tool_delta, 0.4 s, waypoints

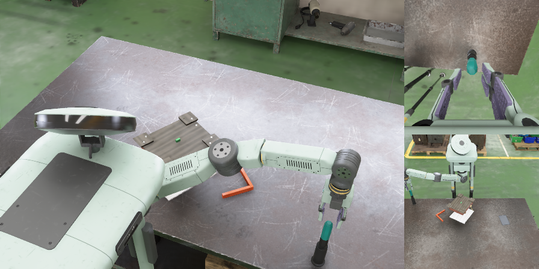R 388 1197 875, 0 100 0, 95 0 -31, 44. Base. Camera 1448, -1 69 73, 100 1 0

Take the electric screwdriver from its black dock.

R498501610500500499500 B500500500
